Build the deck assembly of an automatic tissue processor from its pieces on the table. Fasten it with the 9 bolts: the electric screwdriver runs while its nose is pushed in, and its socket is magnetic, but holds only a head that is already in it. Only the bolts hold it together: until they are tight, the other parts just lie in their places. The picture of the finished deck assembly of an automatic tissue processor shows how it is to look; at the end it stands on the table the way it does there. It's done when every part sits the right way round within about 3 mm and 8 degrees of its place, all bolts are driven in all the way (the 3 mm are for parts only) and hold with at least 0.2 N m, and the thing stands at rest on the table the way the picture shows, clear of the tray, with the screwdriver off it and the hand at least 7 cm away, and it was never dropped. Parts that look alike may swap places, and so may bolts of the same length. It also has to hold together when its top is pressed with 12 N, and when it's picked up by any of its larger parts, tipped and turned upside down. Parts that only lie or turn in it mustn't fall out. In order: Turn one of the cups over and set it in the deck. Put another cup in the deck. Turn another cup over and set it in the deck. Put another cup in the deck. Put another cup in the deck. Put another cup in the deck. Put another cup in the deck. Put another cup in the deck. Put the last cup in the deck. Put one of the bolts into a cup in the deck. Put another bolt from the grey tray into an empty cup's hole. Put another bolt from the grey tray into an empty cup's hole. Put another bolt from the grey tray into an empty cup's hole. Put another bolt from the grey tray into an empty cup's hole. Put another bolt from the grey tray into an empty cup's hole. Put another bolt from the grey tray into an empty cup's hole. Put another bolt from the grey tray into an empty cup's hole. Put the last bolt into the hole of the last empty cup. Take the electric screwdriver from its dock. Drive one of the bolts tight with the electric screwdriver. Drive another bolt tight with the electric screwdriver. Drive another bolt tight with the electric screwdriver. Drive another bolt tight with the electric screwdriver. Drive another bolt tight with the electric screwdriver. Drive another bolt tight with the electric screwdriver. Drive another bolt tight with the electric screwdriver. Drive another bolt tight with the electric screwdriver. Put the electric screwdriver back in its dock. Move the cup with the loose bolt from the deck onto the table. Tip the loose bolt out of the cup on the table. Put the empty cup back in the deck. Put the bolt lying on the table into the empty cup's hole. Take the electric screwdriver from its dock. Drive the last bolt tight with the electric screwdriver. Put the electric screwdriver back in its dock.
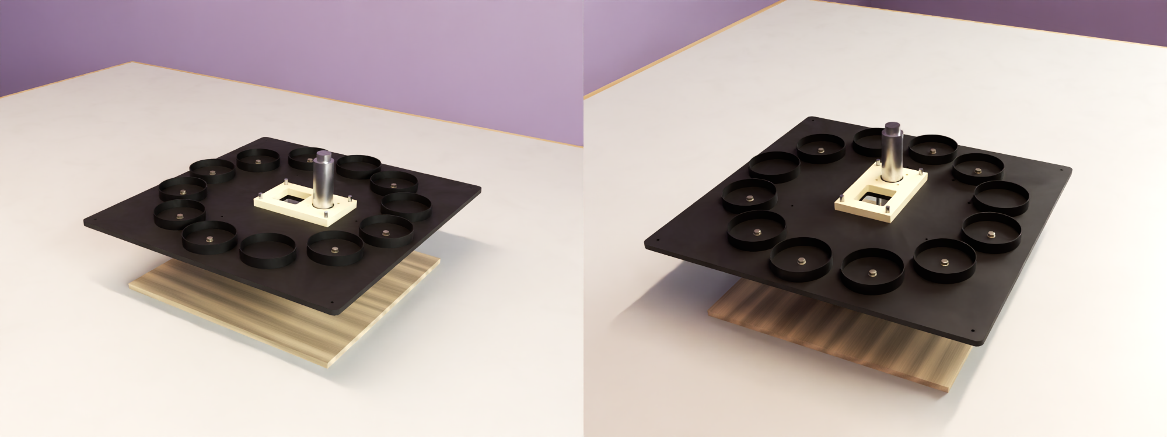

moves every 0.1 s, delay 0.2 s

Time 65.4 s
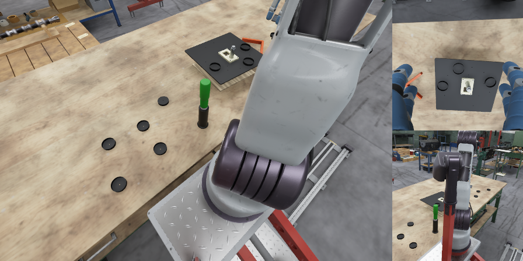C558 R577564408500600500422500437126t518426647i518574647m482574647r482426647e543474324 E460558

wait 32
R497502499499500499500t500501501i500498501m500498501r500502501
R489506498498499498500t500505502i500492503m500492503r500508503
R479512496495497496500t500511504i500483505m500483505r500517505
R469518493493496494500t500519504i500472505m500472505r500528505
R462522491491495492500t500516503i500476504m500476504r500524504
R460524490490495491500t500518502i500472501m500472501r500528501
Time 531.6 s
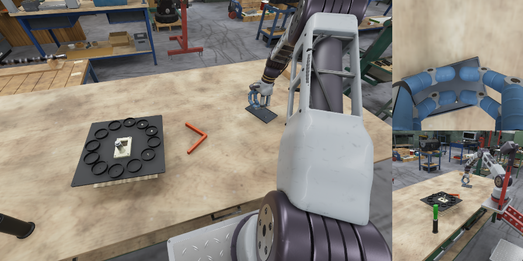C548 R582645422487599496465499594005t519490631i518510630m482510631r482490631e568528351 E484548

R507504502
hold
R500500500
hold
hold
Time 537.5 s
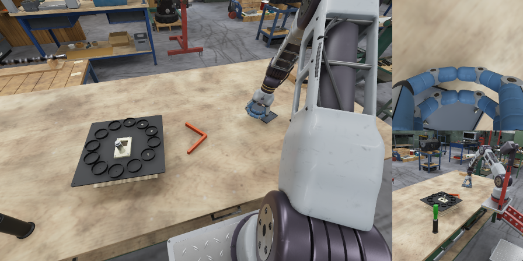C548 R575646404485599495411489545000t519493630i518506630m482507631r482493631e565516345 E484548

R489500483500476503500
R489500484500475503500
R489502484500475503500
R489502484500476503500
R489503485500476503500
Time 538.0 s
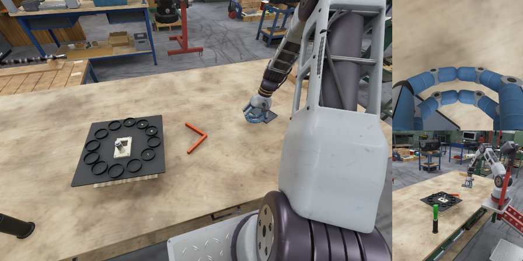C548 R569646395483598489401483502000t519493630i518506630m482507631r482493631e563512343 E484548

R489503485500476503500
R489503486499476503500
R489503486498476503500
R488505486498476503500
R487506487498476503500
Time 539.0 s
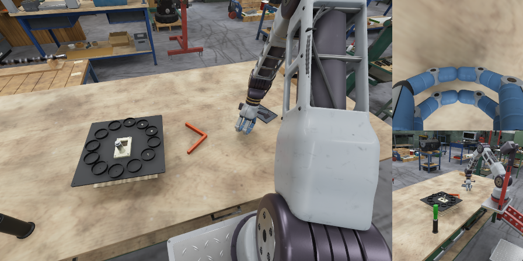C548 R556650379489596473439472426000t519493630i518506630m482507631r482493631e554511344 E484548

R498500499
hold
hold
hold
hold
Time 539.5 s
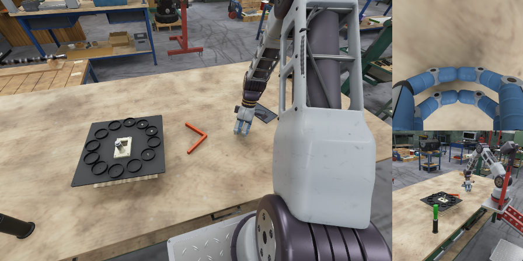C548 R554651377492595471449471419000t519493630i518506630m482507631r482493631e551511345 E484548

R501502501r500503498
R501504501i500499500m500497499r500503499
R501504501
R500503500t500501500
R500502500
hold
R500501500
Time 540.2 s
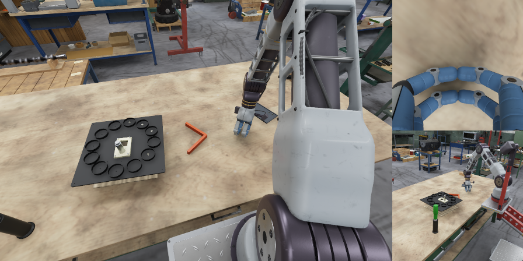C548 R554652378492595471449471419000t519493630i518507630m482507631r482493631e552513346 E484548

R500502500
hold
R500500500
hold
hold
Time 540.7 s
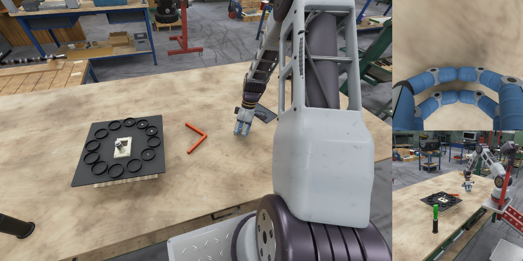C548 R554653378492595471449472419000t519493631i518507630m482507631r482493631e552513346 E484548

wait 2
Rm500498498r500502498
Rt500499500i500501500m500500499r500500499
Rt500497500i500503500m500503499r500497499
Rt500496500i500504500m500504500r500496500
Rr500495500
Rm500502500r500496501
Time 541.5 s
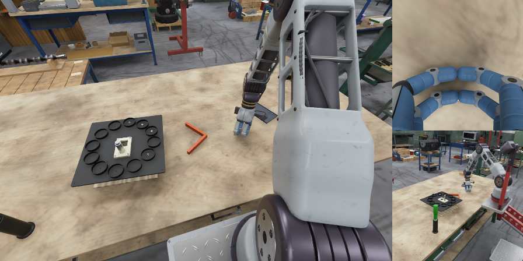C548 R554653378492595471449471419000t519492631i518508631m482508631r482493630e552513346 E484548

Rt500498500i500502500m500502500r500495501
R500499500t500497500i500503500m500503500r500494501
Ri500503500m500503500r500493501
Rr500495501
Rr500499500
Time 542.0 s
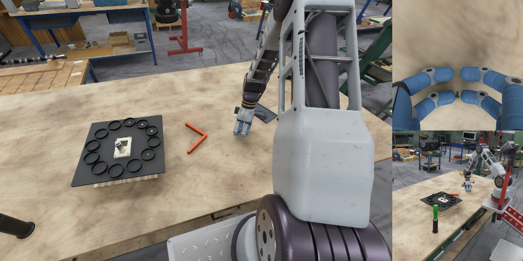C548 R554652378492595471449471419008t519488631i518512630m482512631r482488630e552513346 E484548

Rr500501500
R500499500r500502500
hold
hold
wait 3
R500499500499500498500
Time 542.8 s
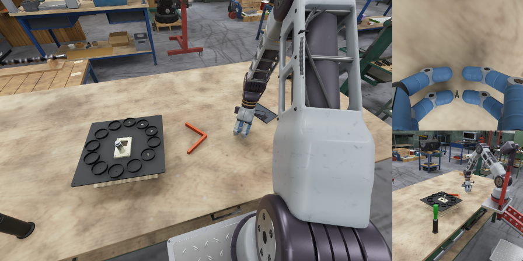C548 R554652378492595471449471419012t519486631i518514631m482514631r482486631e552512345 E484548

R500497501498500494500
R499496501497500488500
R497496501495499482500
R495497501493498478500
R495497502492498476500
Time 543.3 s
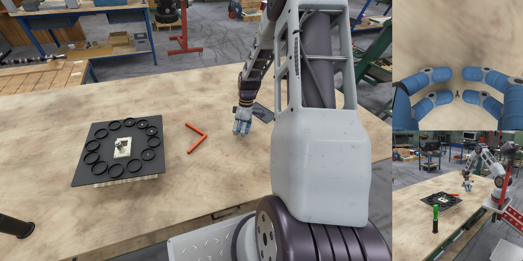C548 R554651378504594468446475420012t519486631i518514631m482514631r482486631e548512346 E484548

R496497502493498476500
R496497503493497476500
R495498502492496476500
R494500502491496476500
R495500502491496477500
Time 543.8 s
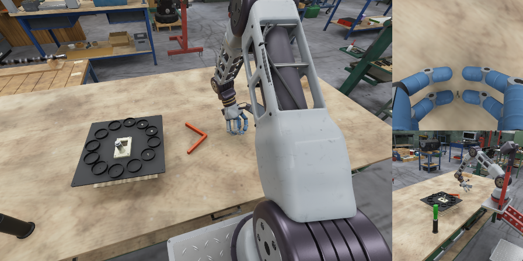C548 R553649378543579456441488420012t519486631i518514631m482514631r482486631e532520351 E484548

R495500502491495477500
R495500502490495477500
R494501502490495477500
R495501502491495481500
R496501501493496486500
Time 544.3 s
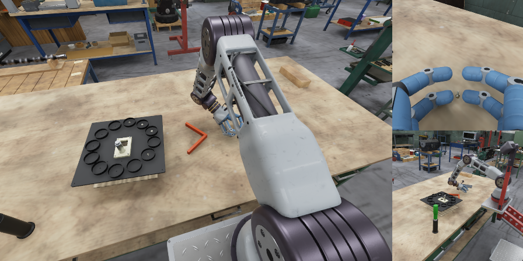C548 R551647379574545450445498417012t519486631i518514631m482514631r482486631e518539357 E484548

R499501500495498491500
hold
R500500500
R500500500500499500500
hold
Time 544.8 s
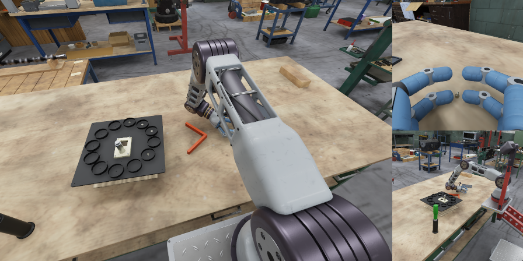C548 R550647380583526450448500414012t519486631i518514631m482514631r482486631e512553359 E484548

hold
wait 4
R500500501500502500500
R500499501500504500500
R500498502500507500500
R500499502500510500500
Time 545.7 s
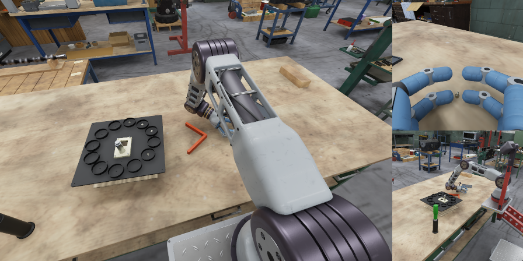C548 R550647380582526450448500415012t519486631i518514631m482514631r482486631e512553360 E484548

R500501501500511500500
hold
hold
hold
hold
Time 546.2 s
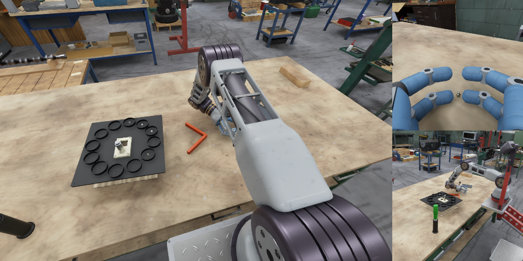C548 R550647380574526439436500423012t519486631i518514631m482514631r482486631e516556361 E484548

hold
R501500500
R501502499
R501503499
hold
R500501500
R500502500
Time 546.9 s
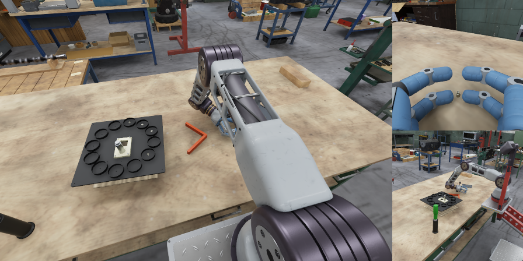C548 R550648380574526439436500423012t519486631i518514631m482514631r482486631e516557361 E484548

R500502500
R500502500
R500500500
hold
hold
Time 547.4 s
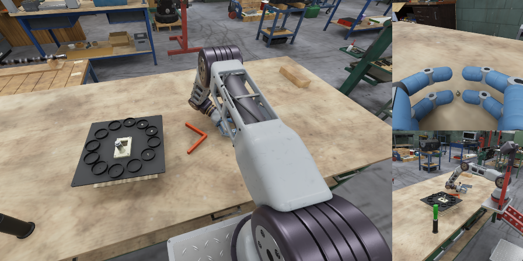C548 R550648380574526439436500423012t519486631i518514631m482514631r482486631e516557361 E484548

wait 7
R499500500
R499500500499500499500
hold
hold
hold
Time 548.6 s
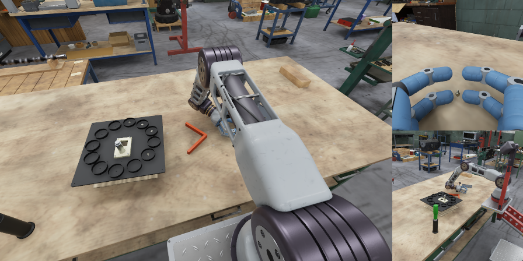C548 R550648380575525438436500423012t519486631i518514631m482514631r482486631e516558361 E484548

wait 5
Rt500502500i500498500m500498500r500502500
Rt500505500i500495500m500495500r500505500
Rr500505500
Rt500504500i500495500m500495500r500505500
Rt500504500i500495500m500495500r500505500
Ri500495500m500495500r500505500
Rt500504500m500496500r500504500
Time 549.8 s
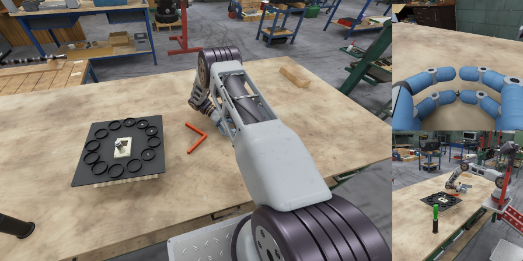C548 R550648380575525438436500423002t519491631i518509631m482509631r482490631e516558361 E484548

Rt500500498i500498498m500497497r500503497
Rt500502497i500495496m500494495r500507495
Rt500503496i500492494m500491493r500509493
Rm500491494r500509494
hold
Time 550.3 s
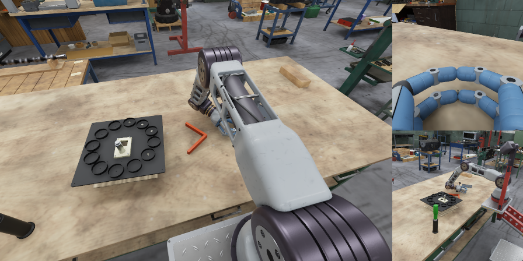C548 R550648380575525438436500423000t519493630i518506630m482508631r482492631e516558361 E484548

Ri500495497m500492495r500508495
Rt500502499i500497498m500493496r500507496
Rt500501499m500494496r500506496
Rt500501500i500498499m500495497r500505497
hold
Ri500498499
Rr500504497
Rt500501499i500498499m500496497
hold
Rm500496498r500504498
hold
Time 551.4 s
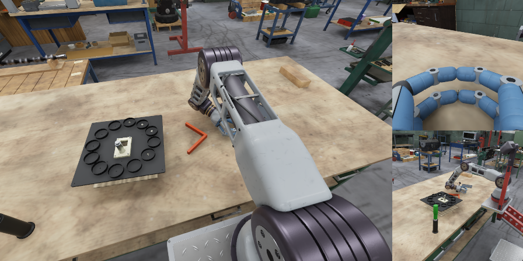C548 R550648380575525438436500423000t519493630i518506630m482508631r482492631e516558361 E484548

R499496500
R498489500501500501500
R494480499
R488473499502501503500i500499499
R481469498503501505500
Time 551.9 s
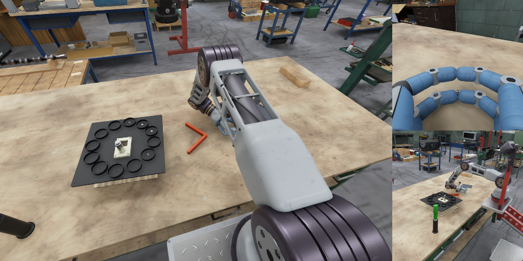C548 R549646380575526439436500423000t519493630i518506630m482508631r482492631e516556361 E484548

R476465498505502506500
R470466498506502506500i500498499
R464472498507502508500
R460480497507503509500
R457485497508503510500
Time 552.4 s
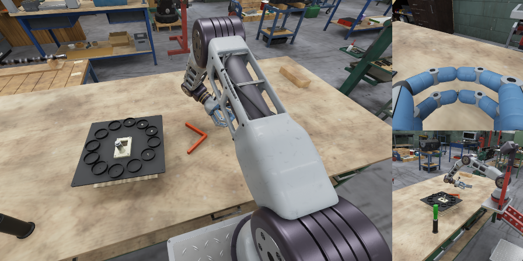C548 R539630379571537440435500424000t519493630i518506630m482508631r482492631e512538355 E484548

R456488496509503511500
R455489495509503511500
R455492495509503510500
R455495495509503510500
R455496495510503511500
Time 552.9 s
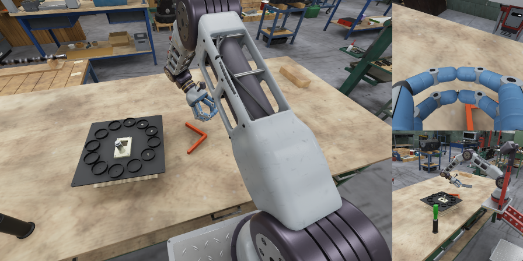C548 R515622378560558444432500427000t519493630i518506630m482508631r482492631e504524347 E484548

R455497497510503511500
R454498497510503510500
R453500496510503510500
R453500494510503511500
R455500494510503511500
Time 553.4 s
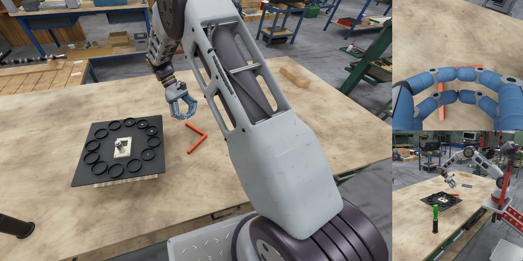C548 R491621376545576454428500430000t519493630i518506630m482508631r482492631e497516338 E484548

R456501495510503510500
R455502496510503510500
R455502495510503510500
R454502495511503510500
R453502495511503510500
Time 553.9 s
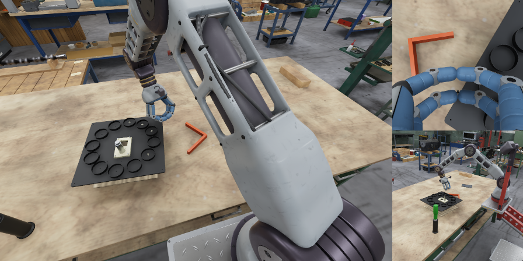C548 R465622374528590468425500434000t519493630i518506630m482508631r482492631e491511330 E484548

R452502495511502510500
R453502495511502509500
R452504496511503509500
R452506497511503510500
R453508496511502509500
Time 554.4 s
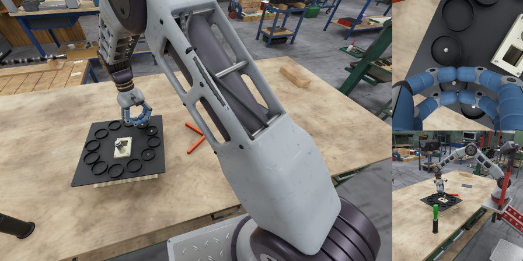C548 R440623373511598486422500438000t519493630i518506630m482508631r482492631e484508322 E484548

R460509496510502508500
R470509496507502506500
R483505498504501504500
R492502499502500502500
hold
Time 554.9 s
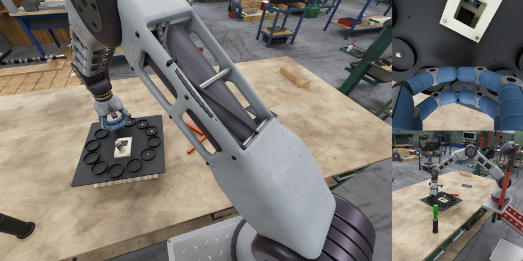C548 R417627372497600504419500441000t519493630i518506630m482508631r482492631e476510317 E484548

hold
hold
hold
hold
hold
hold
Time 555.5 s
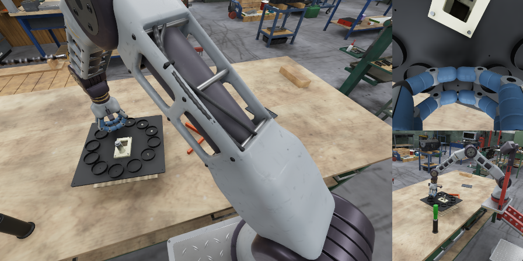C548 R415628371496600505419500441000t519493630i518506630m482508631r482492631e475510316 E484548

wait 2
R501502500
R501505499
R501507499501499501500
R500506499
hold
R500501500
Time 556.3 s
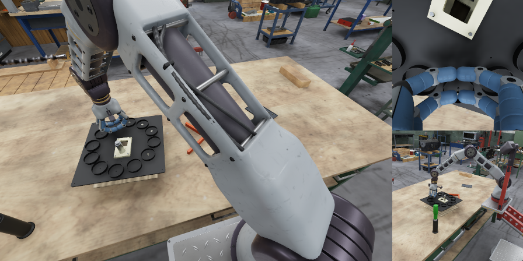C548 R415629371495600506419499441000t519493630i518506630m482508631r482492631e475511317 E484548

hold
hold
hold
hold
hold
hold
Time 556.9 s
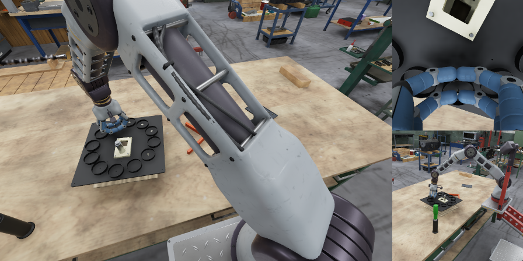C548 R415630371495600506420499441000t519493630i518506630m482508631r482492631e475511317 E484548

hold
R499501500499501499500
R499501500499502499500
hold
hold
hold
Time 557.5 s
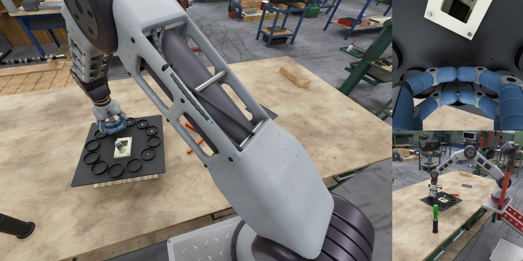C548 R415630371496600505419500442000t519493630i518506630m482508631r482492631e474512317 E484548

hold
hold
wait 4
R500501500
hold
hold
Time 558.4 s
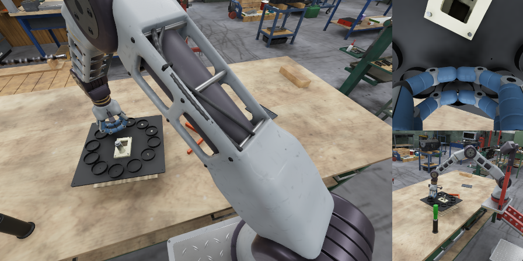C548 R415630371496600505419500442000t519493630i518506630m482508631r482492631e474512317 E484548

hold
hold
hold
R499501501
hold
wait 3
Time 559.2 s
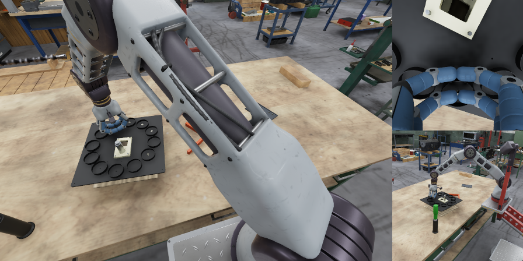C548 R415631371496600505419500442000t519493630i518506630m482508631r482492631e474512317 E484548

hold
hold
hold
hold
hold
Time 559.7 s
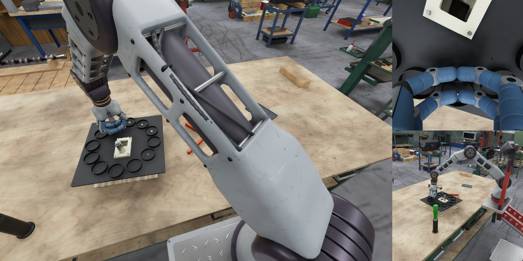C548 R415631371496600505419500442000t519493630i518506630m482508631r482492631e474512317 E484548

hold
R500501500
hold
hold
hold
hold
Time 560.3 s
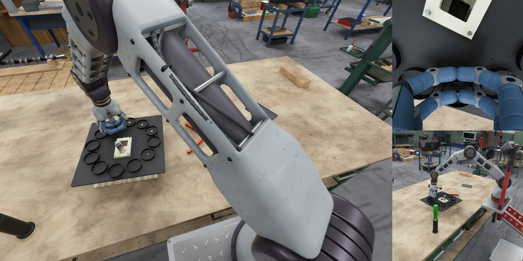C548 R415631371496600505419500442000t519493629i518505629m482508631r482492631e474512317 E484548

hold
R501501500
hold
hold
hold
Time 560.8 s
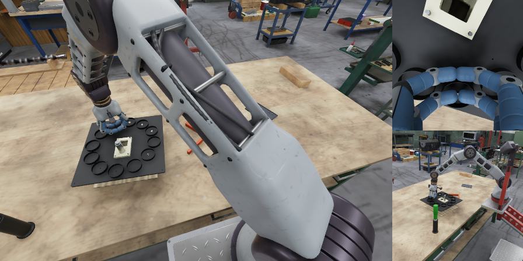C548 R415631371496600505419500442000t519493629i518505629m482508631r482492631e474512317 E484548

hold
hold
hold
hold
hold
